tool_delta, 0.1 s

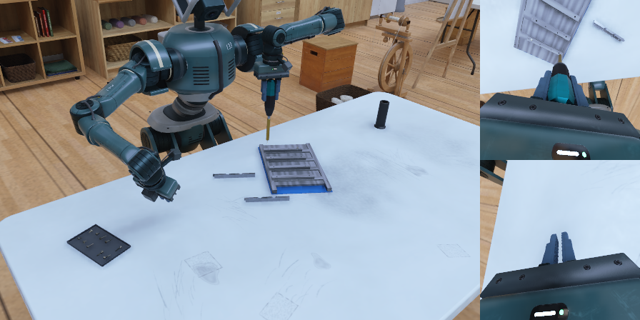R -190 722 1028, 12 82 56, 89 16 -43, 9. L 119 584 1441, 0 100 -1, -95 0 -30, 34. Base. Camera 1575, 1 50 86, 100 -3 0

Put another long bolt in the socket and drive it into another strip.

R450481479495482506501 L498498509500500500467 B500500500
